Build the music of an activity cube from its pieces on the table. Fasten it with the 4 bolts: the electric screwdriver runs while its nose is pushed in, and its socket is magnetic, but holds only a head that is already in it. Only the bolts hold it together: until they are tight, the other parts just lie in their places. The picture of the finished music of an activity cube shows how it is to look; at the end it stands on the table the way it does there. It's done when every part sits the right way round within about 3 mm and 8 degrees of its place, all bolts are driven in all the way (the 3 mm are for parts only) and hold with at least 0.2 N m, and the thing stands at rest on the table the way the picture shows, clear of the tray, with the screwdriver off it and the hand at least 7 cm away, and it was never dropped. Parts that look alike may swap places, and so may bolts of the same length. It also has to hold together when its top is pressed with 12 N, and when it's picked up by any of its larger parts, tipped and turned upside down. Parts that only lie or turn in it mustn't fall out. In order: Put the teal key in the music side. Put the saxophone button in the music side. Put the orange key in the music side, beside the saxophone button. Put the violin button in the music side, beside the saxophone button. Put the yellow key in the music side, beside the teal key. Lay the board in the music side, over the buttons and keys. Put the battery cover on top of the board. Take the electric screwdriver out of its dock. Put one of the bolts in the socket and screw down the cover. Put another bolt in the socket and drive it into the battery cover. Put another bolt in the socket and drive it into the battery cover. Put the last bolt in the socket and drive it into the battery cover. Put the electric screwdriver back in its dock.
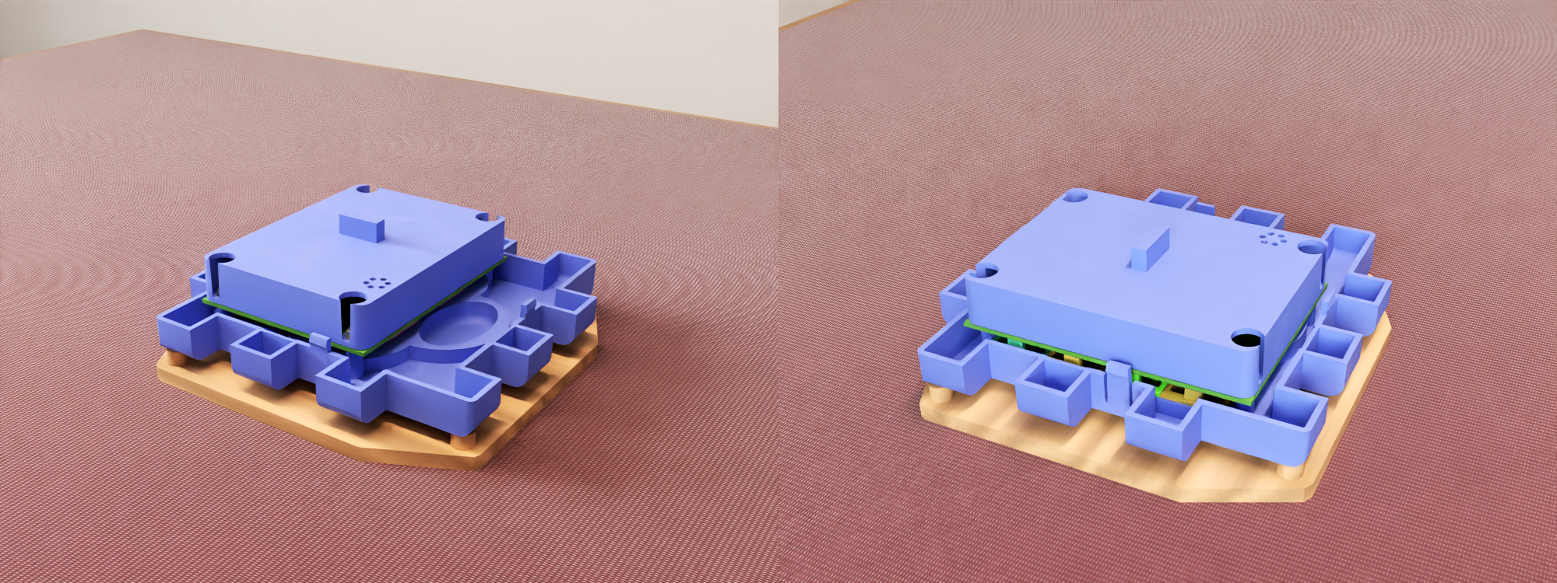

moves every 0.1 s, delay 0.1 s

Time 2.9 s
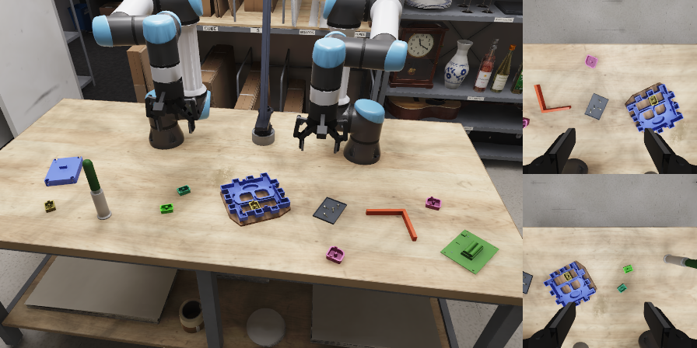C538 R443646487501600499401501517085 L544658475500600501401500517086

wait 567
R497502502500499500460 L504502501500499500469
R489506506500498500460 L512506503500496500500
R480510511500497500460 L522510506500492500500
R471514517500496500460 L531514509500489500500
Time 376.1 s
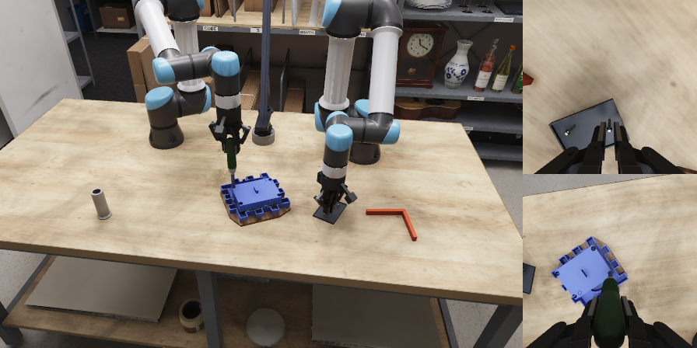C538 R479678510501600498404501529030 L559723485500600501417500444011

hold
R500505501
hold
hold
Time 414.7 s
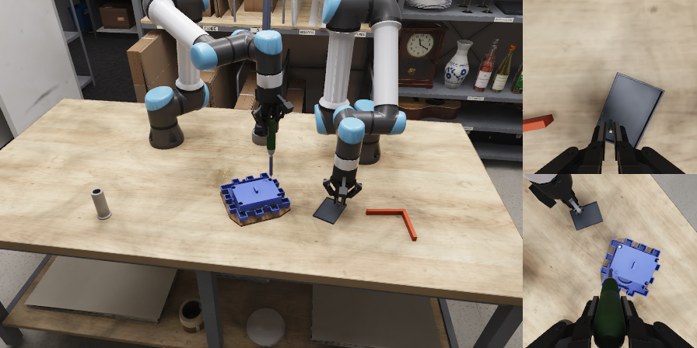C538 R512667520503600498421502439030 L570723495499600501403499522011

R498503500
R498504500
R499504501
R500505500
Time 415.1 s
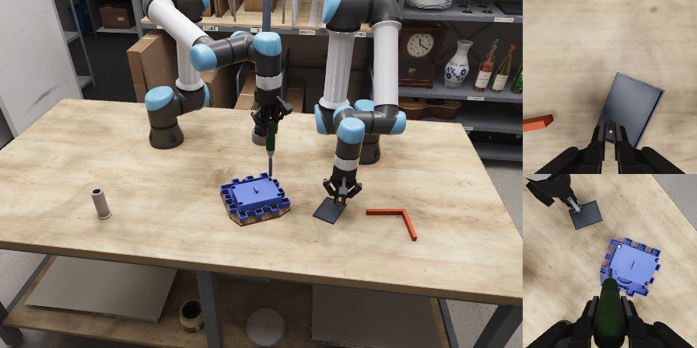C538 R511668520503600498421502439030 L570723495499600501403499522011

R501506499
R501506499
R501505500
R500505500
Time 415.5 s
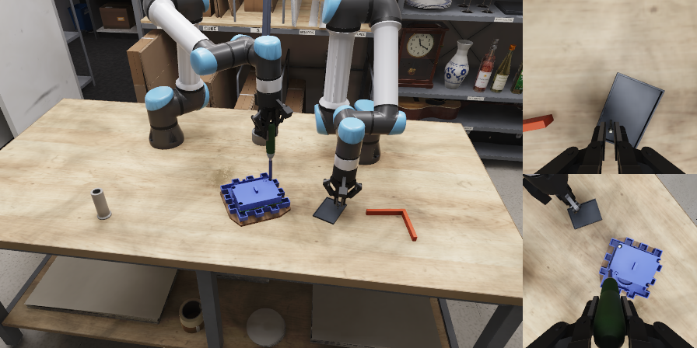C538 R511671520503600498421502439030 L570723495499600501403499522011

R499505500
R499505500
R500505500
R500505500
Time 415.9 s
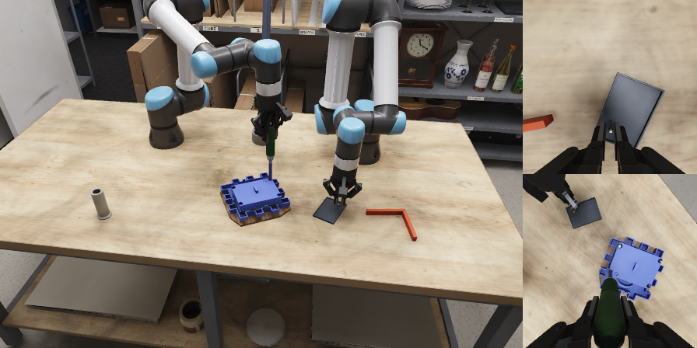C538 R511673520503600498421502439030 L570723495499600501403499522011

R499504501
R499504501
R500504500
hold
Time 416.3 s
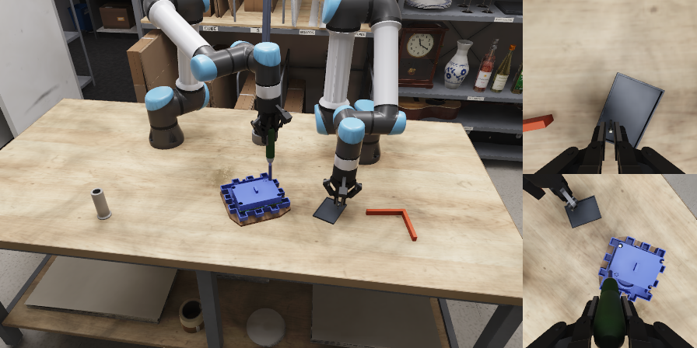C538 R511675520504600498421502439030 L570723495499600501403499522011

R500499500
hold
hold
hold
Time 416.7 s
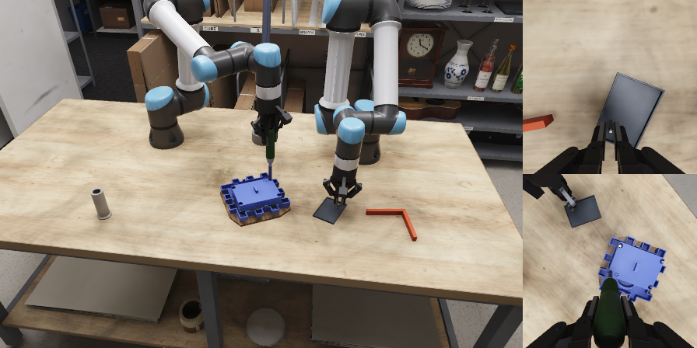C538 R511676520503600498421502439030 L570723495499600501403499522011

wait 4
R500501500
R500504500
R500506500
R500506500
hold
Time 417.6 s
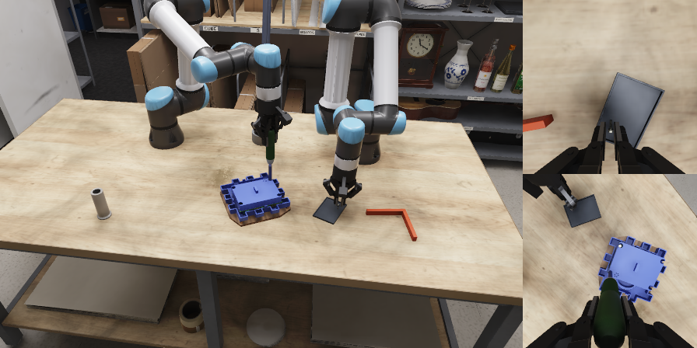C538 R511676520503600498421502439030 L570723495499600501403499522011

R500505500
hold
R500505501
R500506501
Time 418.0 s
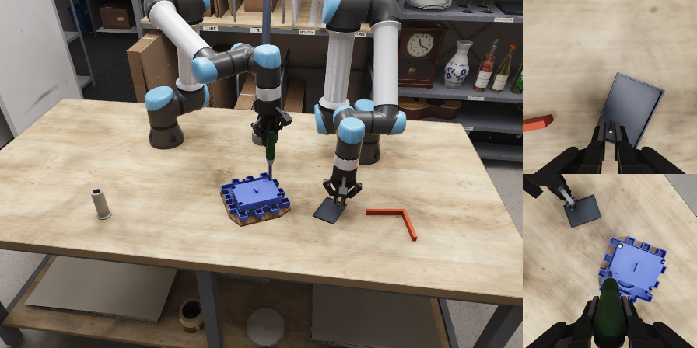C538 R511677520503600498421502439030 L570723495499600501403499522011

hold
hold
hold
R500505500
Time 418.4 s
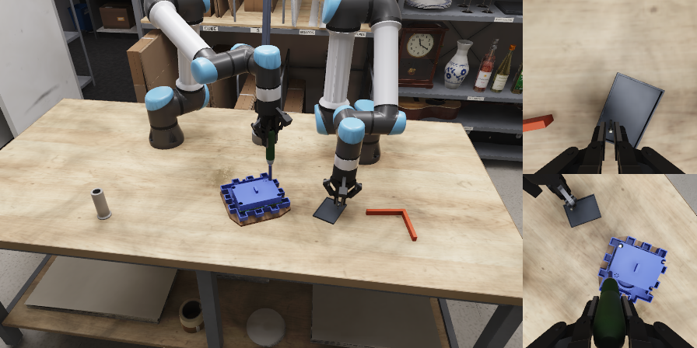C538 R511677520503600498421502439030 L570723495499600501403499522011

R500506500
hold
R500506501
hold
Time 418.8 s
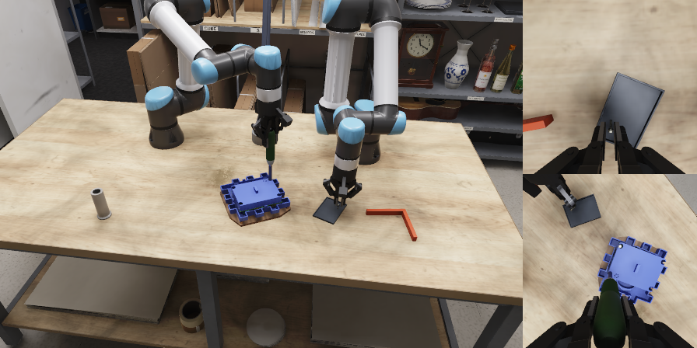C538 R511678520503600498421501439030 L570723495499600501403499522011

hold
hold
hold
R500507500
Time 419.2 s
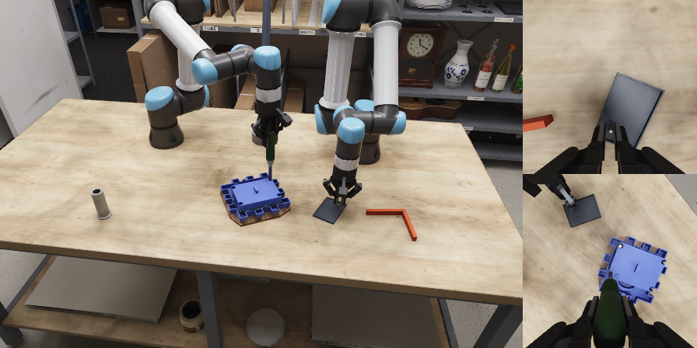C538 R511678520503600498421501439030 L570723495499600501403499522011

R500505500
R499505501
R499505501
R500506501
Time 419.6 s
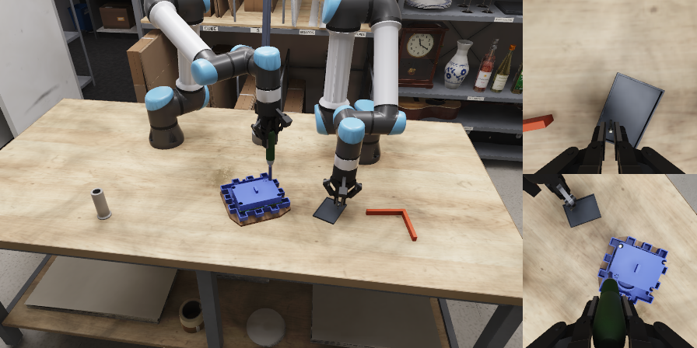C538 R511678520504600498421502439030 L570723495499600501403499522011

hold
hold
hold
R499506500
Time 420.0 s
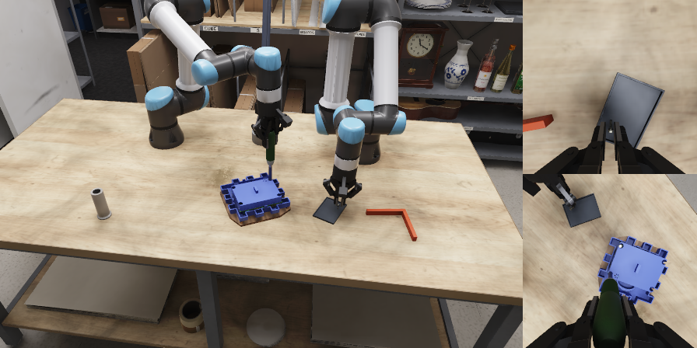C538 R511678520503600498421501439030 L570723495499600501403499522011

hold
hold
hold
R500506501
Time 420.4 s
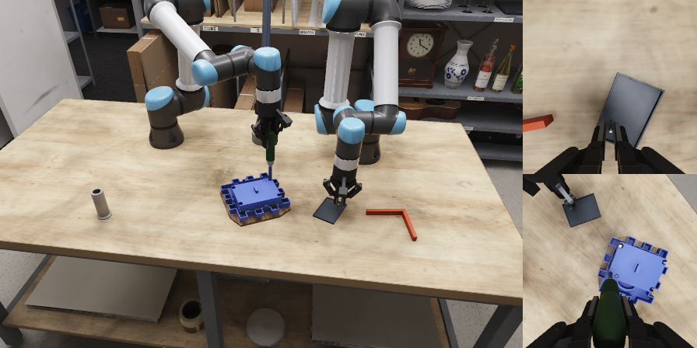C538 R511679520503600498421502439030 L570723495499600501403499522011

hold
hold
hold
R499506500
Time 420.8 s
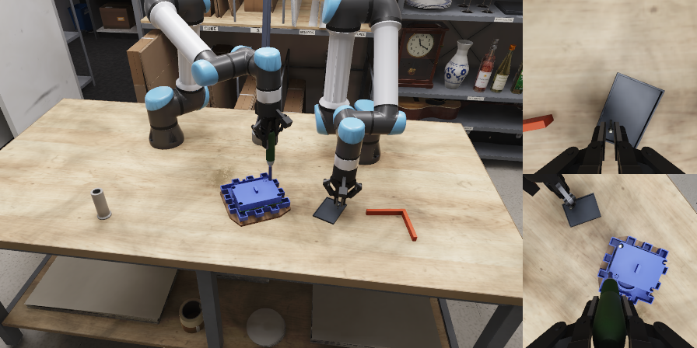C538 R511679520503600498421501439030 L570723495499600501403499522011

hold
hold
R500506501
hold
